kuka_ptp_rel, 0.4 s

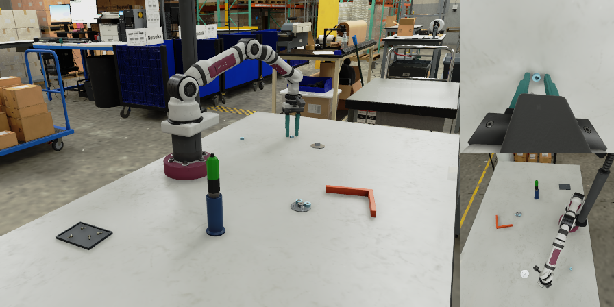R joints -70 65 59 -18 66 -78, 182 502 18, 0 0 -100, 76 64 0, 30. Camera 748 -943 504, -49 80 -35, 86 51 -3

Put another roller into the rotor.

PTP_REL {A1 0.03, A2 0.28, A3 0.09, A4 0.16, A5 -0.41, A6 0.08}
GRIP(0.0)
